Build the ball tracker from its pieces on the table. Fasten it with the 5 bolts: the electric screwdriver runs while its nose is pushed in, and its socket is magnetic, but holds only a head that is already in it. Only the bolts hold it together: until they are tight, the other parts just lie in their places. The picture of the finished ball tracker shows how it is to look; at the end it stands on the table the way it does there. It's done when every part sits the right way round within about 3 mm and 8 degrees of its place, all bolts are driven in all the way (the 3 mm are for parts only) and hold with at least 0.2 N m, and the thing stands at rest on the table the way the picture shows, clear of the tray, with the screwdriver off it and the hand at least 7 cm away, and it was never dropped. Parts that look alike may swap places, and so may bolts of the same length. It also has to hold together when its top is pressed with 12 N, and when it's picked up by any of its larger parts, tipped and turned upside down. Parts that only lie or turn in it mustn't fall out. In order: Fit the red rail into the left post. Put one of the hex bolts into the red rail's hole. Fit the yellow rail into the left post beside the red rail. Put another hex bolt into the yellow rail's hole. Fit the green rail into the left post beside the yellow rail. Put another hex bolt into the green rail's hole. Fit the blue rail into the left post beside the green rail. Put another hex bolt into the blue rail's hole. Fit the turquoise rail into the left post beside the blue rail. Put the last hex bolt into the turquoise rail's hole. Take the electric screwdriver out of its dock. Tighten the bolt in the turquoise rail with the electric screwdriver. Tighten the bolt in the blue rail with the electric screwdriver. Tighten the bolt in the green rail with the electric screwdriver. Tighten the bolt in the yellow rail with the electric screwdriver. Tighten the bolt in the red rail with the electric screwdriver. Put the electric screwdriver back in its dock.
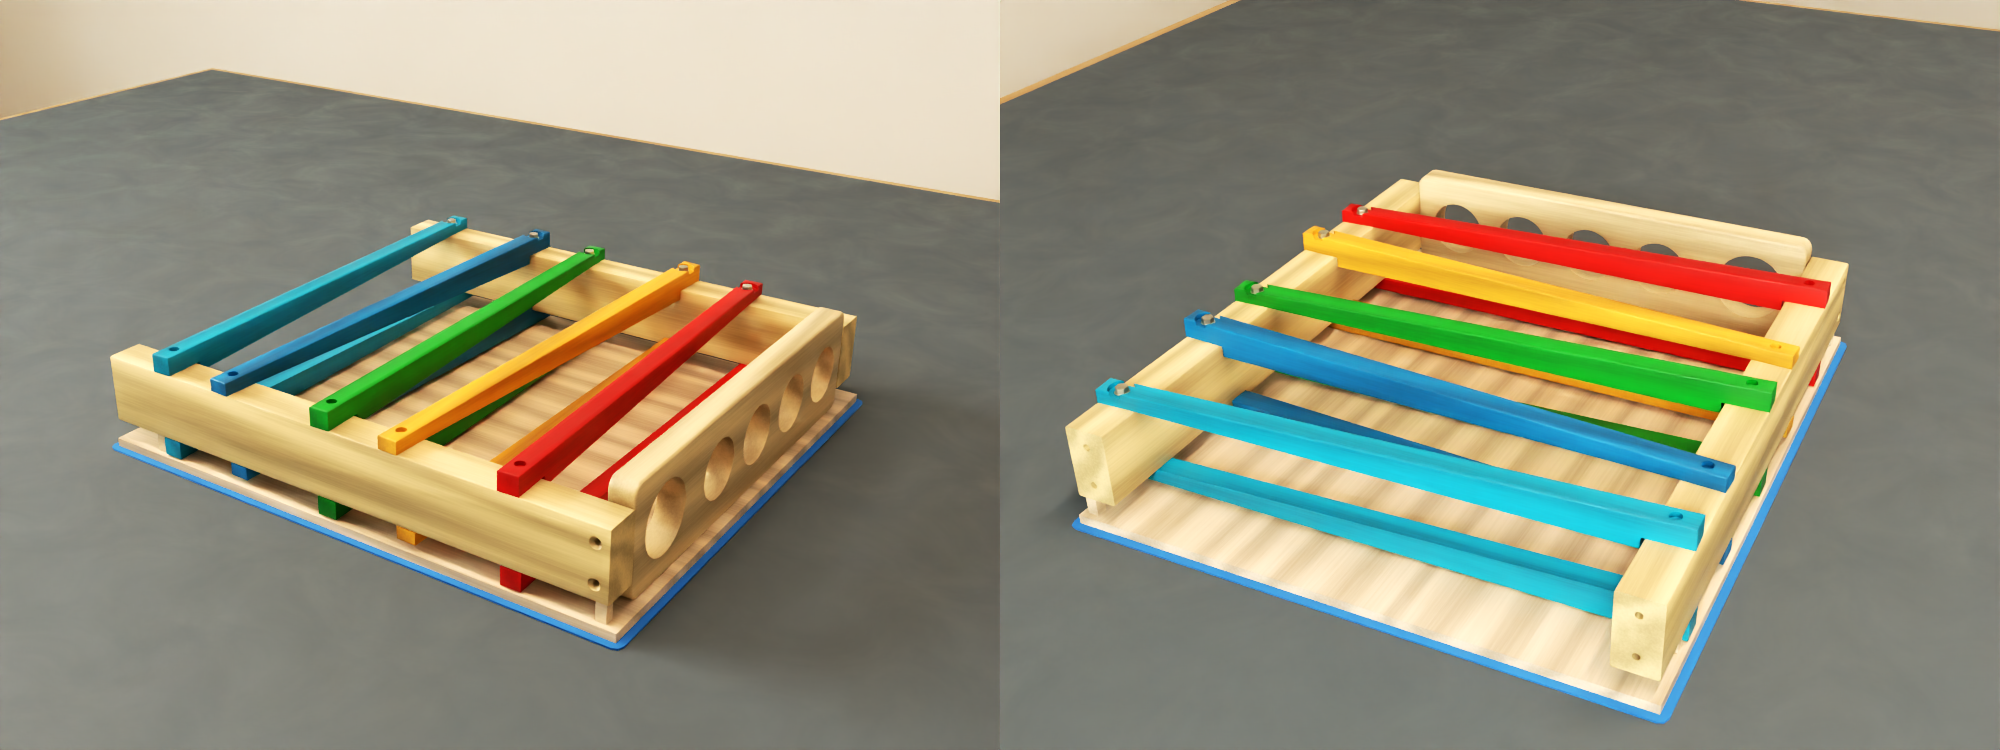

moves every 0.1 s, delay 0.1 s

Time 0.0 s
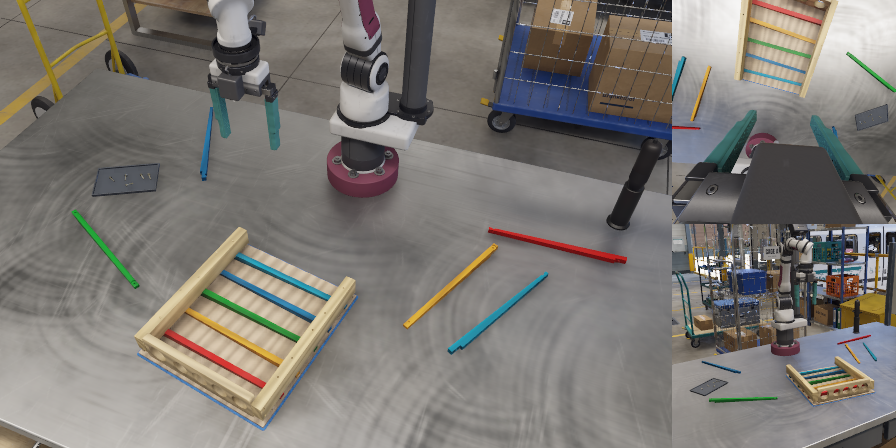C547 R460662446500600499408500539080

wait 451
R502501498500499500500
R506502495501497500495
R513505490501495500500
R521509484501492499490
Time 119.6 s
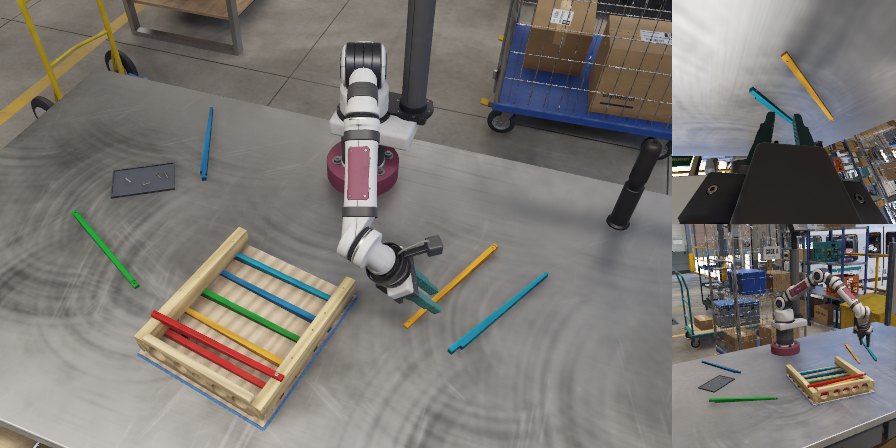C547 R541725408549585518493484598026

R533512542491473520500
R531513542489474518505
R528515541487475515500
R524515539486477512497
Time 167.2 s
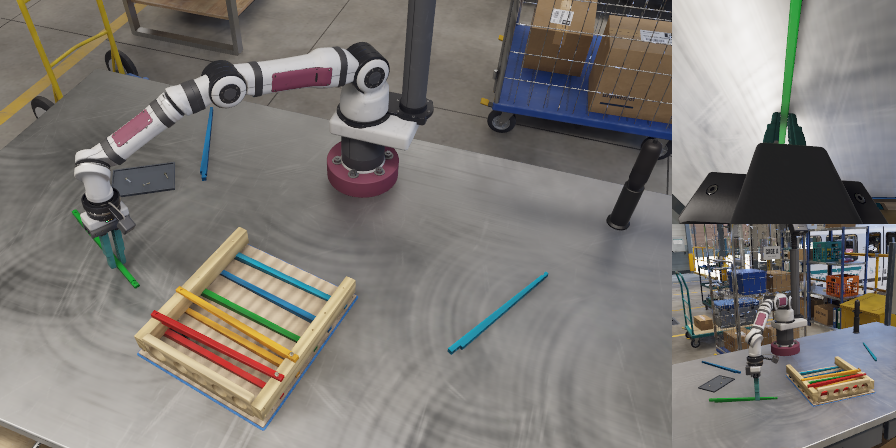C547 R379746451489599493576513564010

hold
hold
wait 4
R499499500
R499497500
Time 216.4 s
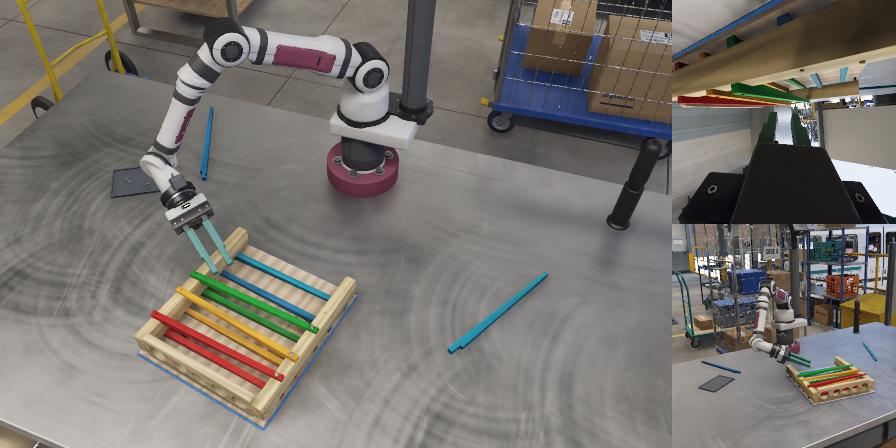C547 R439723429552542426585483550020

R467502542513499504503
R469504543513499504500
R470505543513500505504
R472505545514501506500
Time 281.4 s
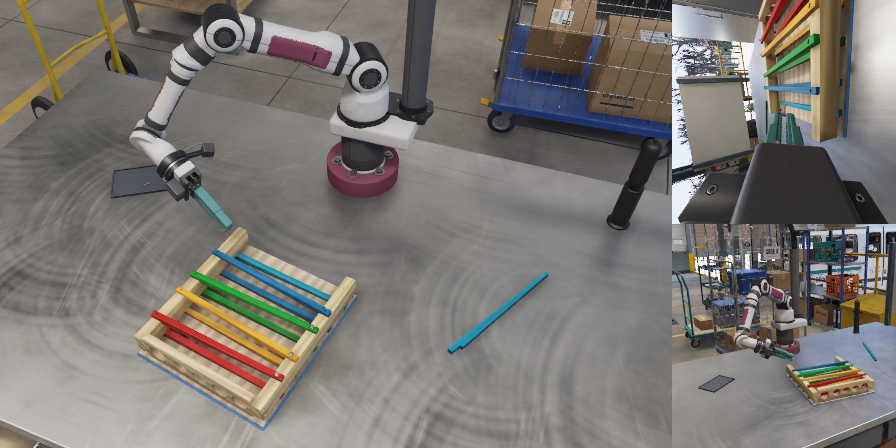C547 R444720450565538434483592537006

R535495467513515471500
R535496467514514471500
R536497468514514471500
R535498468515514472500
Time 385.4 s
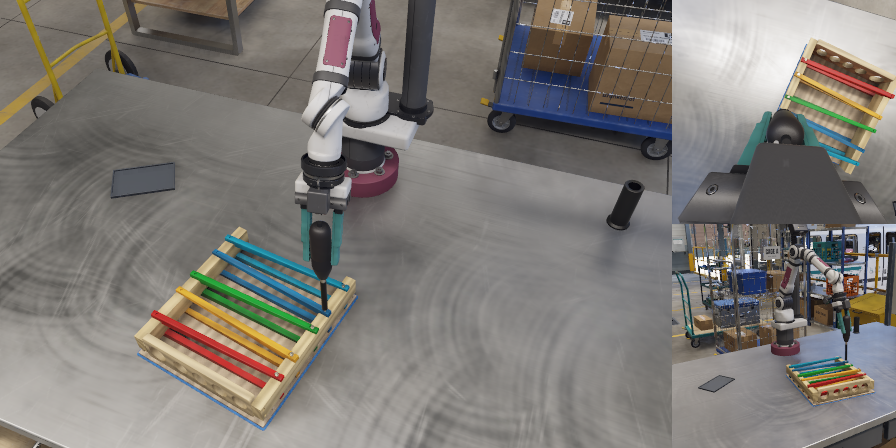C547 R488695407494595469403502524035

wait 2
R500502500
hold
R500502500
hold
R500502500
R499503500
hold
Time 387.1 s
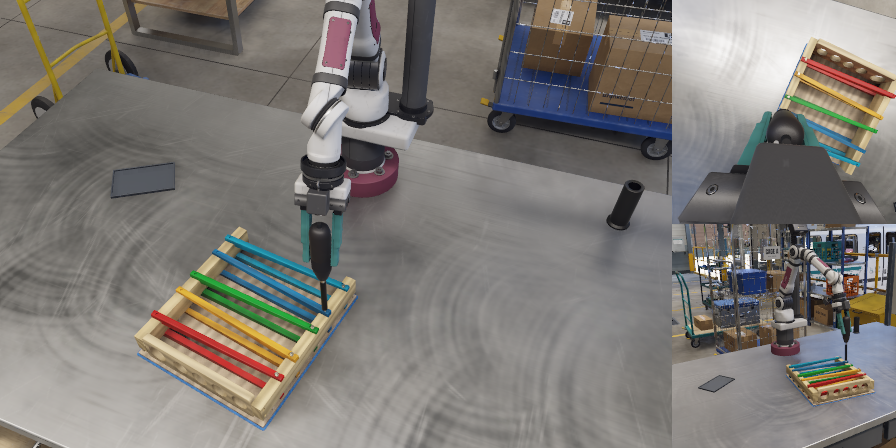C547 R488696407494595469403502524035

hold
hold
hold
hold
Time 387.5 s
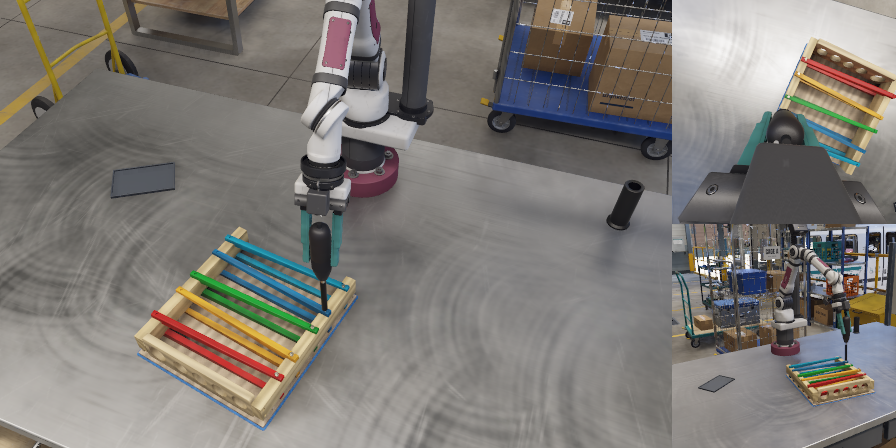C547 R488696407494595469403502524035

hold
hold
hold
hold
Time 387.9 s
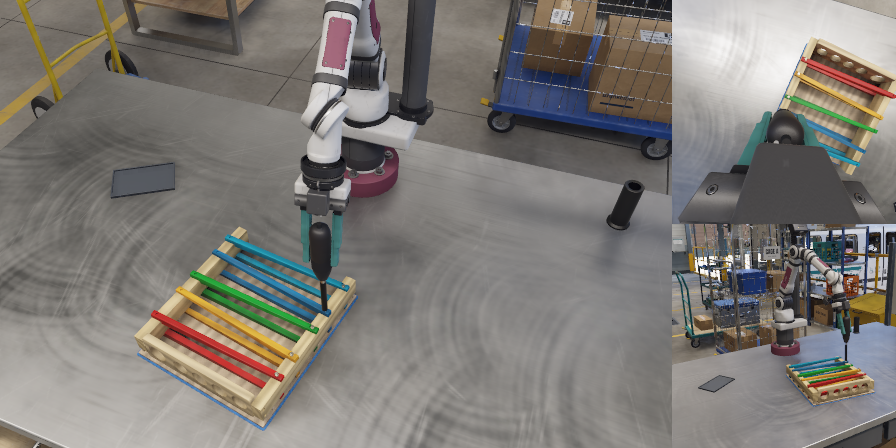C547 R488696407494595469403502524035

hold
R500502500
hold
hold
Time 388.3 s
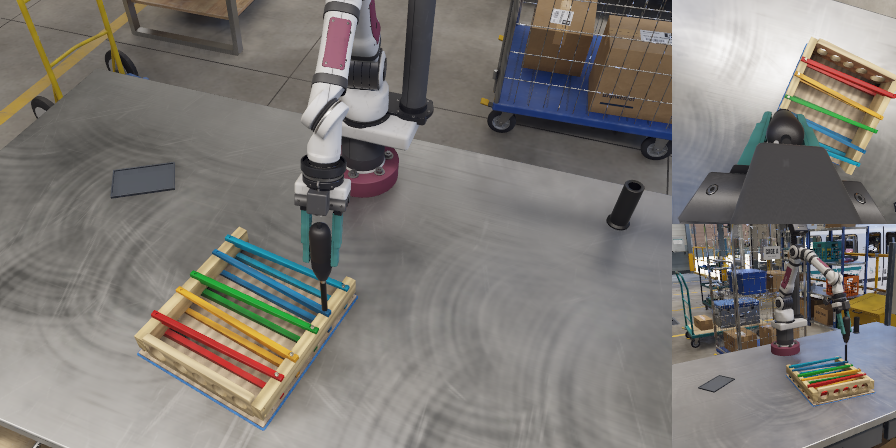C547 R488696407494595469403502524035

R500503500
hold
hold
hold
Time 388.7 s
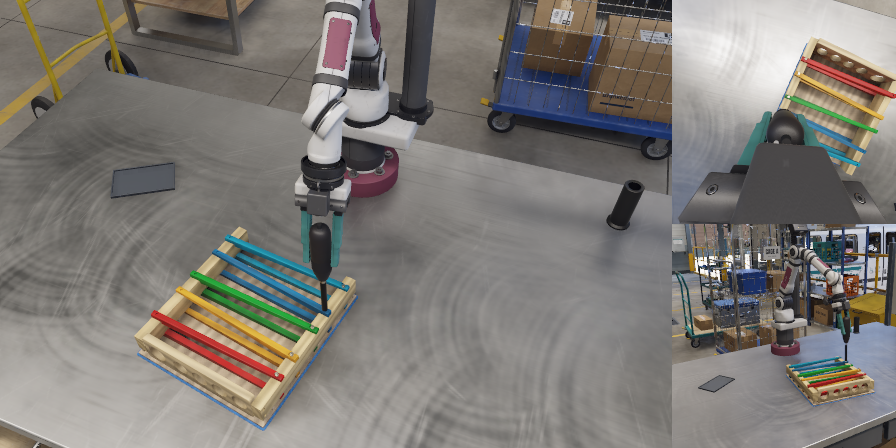C547 R488696407494595469403502524035

hold
hold
hold
R500503500
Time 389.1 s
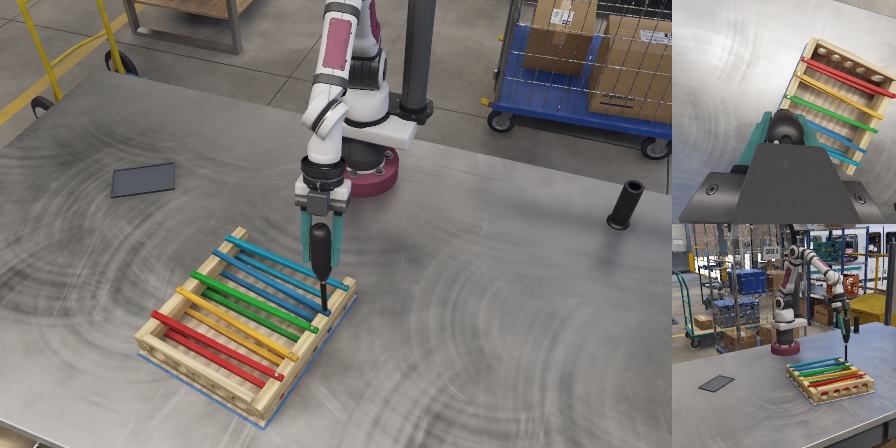C547 R488696407494595469403502524035

hold
hold
hold
R499503500
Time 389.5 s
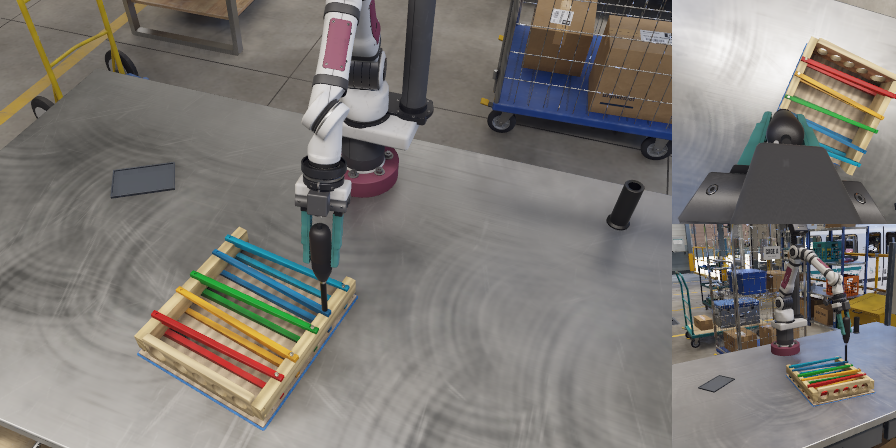C547 R488696407494595469403502524035

hold
hold
hold
hold
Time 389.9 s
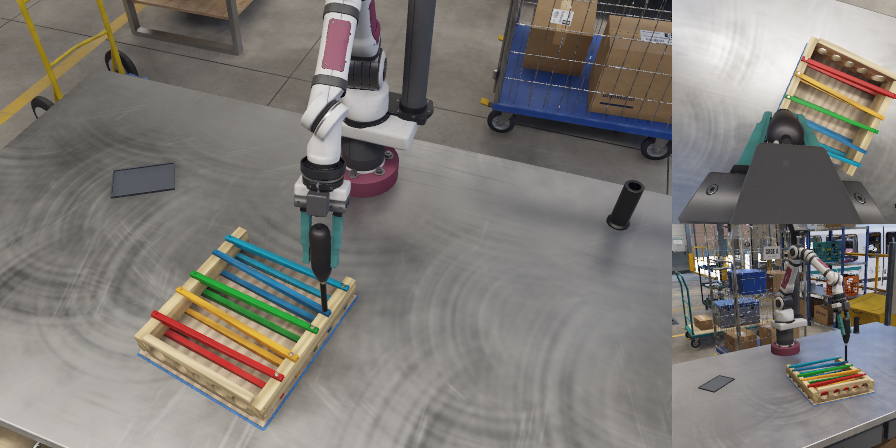C547 R488697407494595469403502524035

hold
hold
R500503500
hold
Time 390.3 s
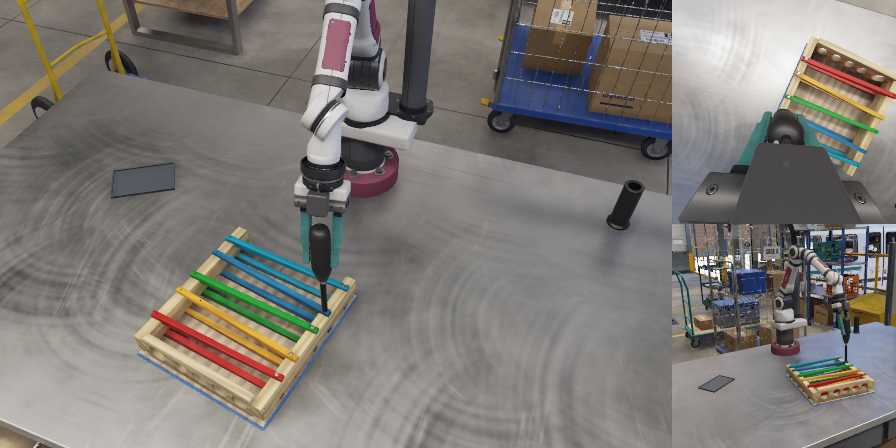C547 R488697407494595469403502524035

hold
hold
hold
hold
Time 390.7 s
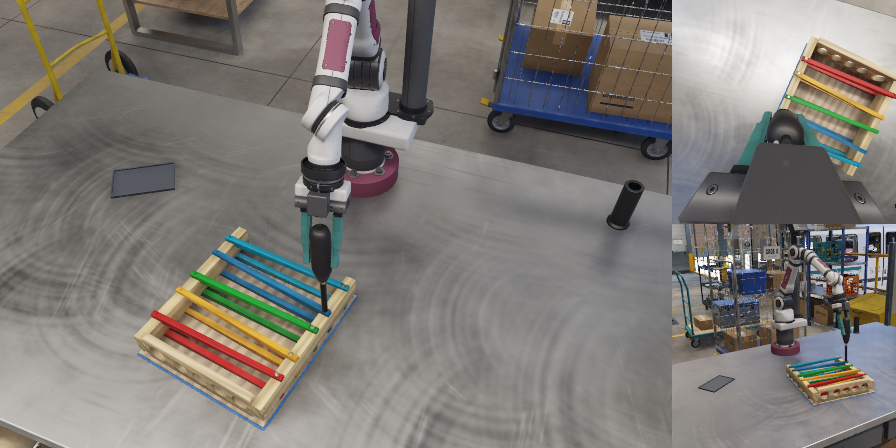C547 R488697407494595469403502524035

R500503500
hold
hold
hold
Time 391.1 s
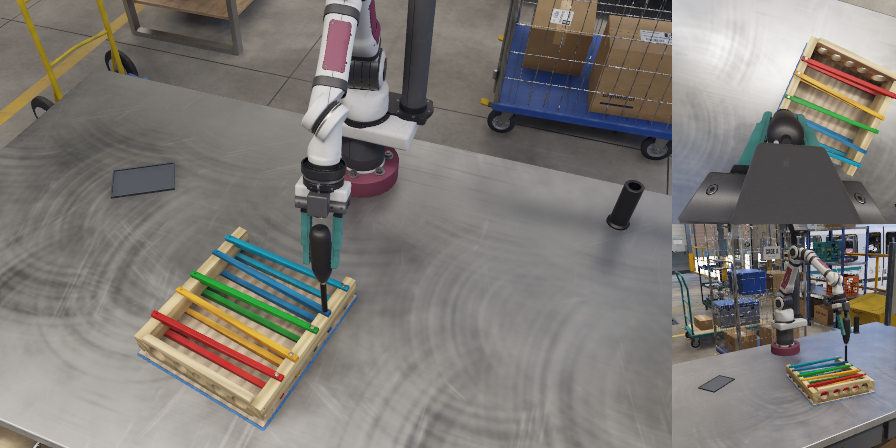C547 R488697407494595469403502524035

R499503500
hold
R500503500
hold
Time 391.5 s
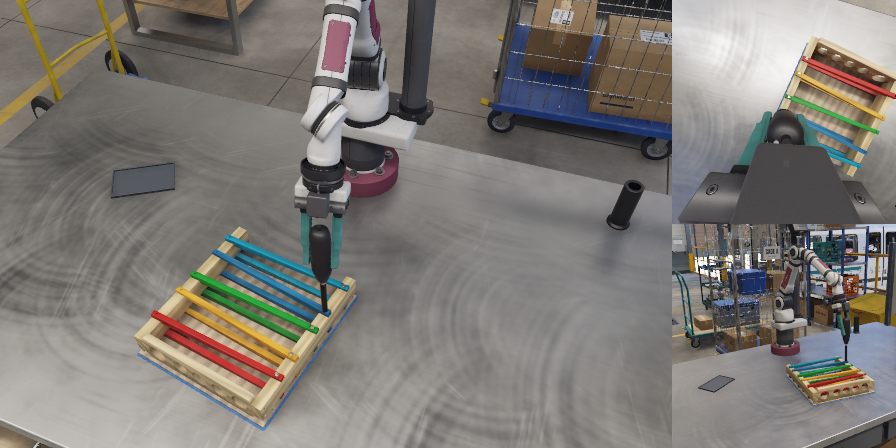C547 R488697407494595469403502524035

hold
R499503500
hold
R500503500
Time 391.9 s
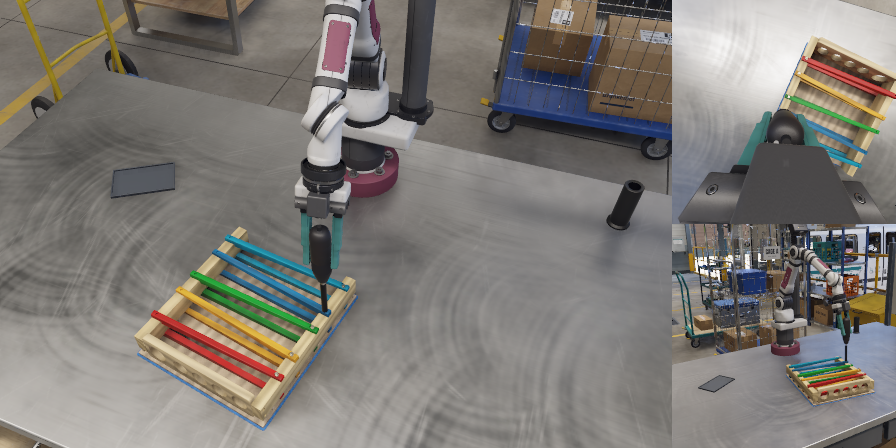C547 R488697407494595469403502524035

hold
hold
hold
hold
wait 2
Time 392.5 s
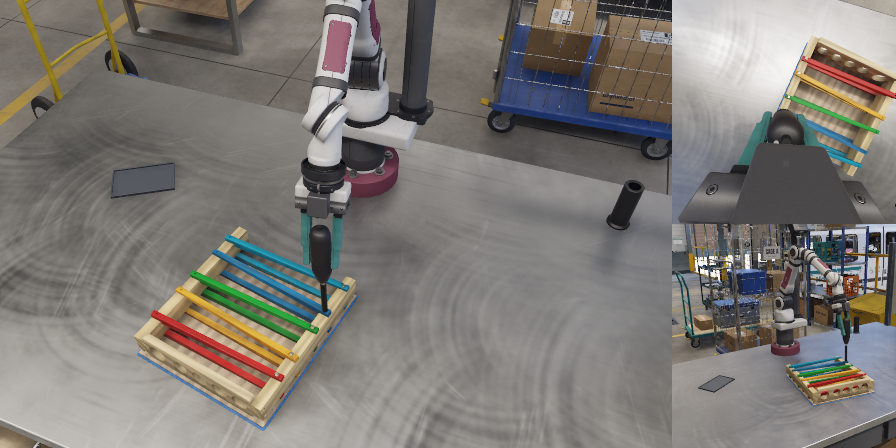C547 R488697407494595469403502524035

hold
hold
hold
hold
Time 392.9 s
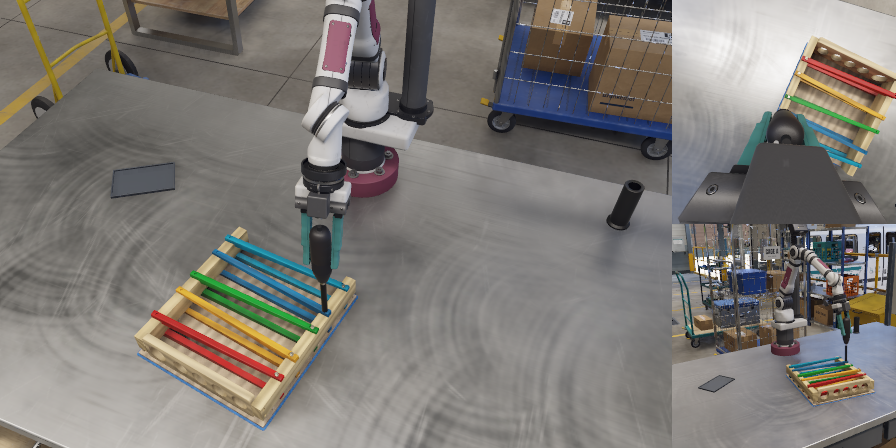C547 R488697407494595469403502524035

hold
hold
hold
hold
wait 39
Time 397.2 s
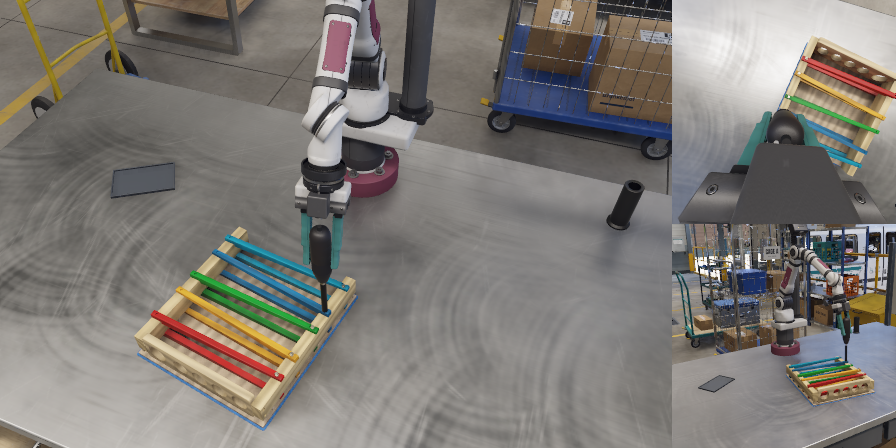C547 R488697407494595469403502524035

hold
hold
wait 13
R500501500
R500498500
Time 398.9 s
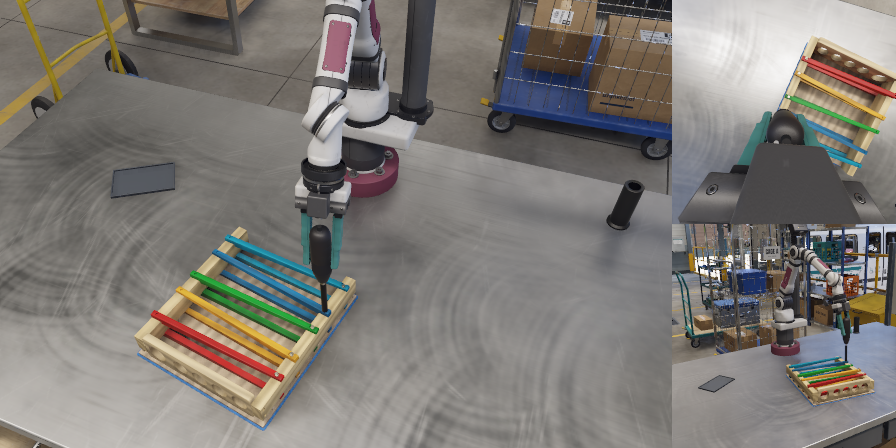C547 R488697407494595469403502524035

R500495499
R498492497
R495489491
R492490486
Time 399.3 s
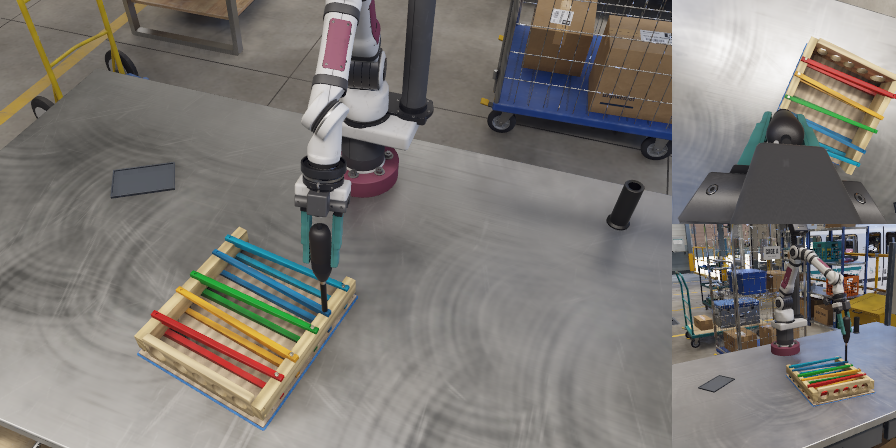C547 R488695407494595469403502524035

R490494484
R489498483
R491500487
R495500493
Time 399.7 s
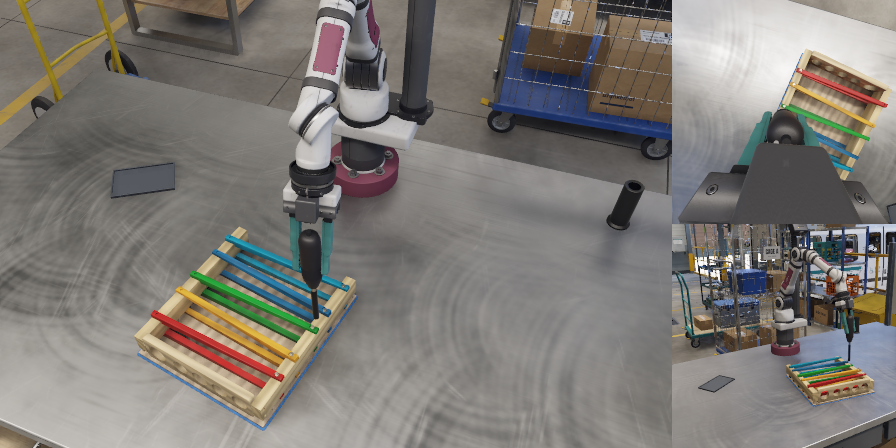C547 R484693400494595469403502524035

hold
hold
R500499500
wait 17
R500500500
R500501500
